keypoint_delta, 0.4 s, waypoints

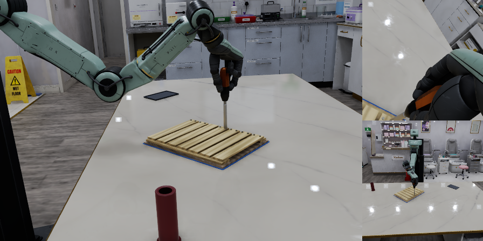R 130 274 1164, 0 100 -2, 74 1 67, 19, tips 19 35 148, 30 72 150, 9 75 150, -14 52 68. Base. Camera 445, -2 32 95, 100 5 0

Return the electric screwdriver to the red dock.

R500494500511500510489499490t505539484i497481492m498479489r500500500 B500500500
